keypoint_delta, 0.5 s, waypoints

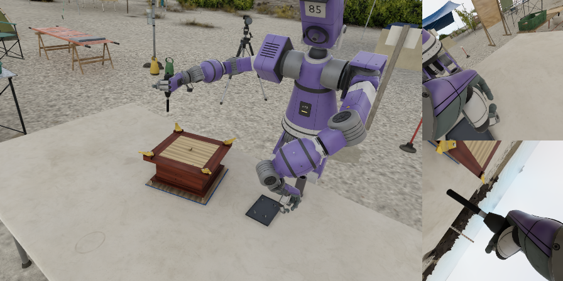R -232 425 1227, -100 9 -3, 4 8 -100, 0, tips 12 51 118, 20 32 117, 7 41 73, -10 38 70. L 349 722 777, 12 99 -12, -84 4 -53, 3, tips 18 -34 106, 18 -60 108, 6 -44 74, -10 -40 66. Base. Camera 763, 4 49 87, 100 -7 0

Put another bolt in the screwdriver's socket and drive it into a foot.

R500499500500502499500502499t517519489i502492495m500500496r500501495 L500500500503500502496500497t500500501i500500500m500501499r500500500 B483430502
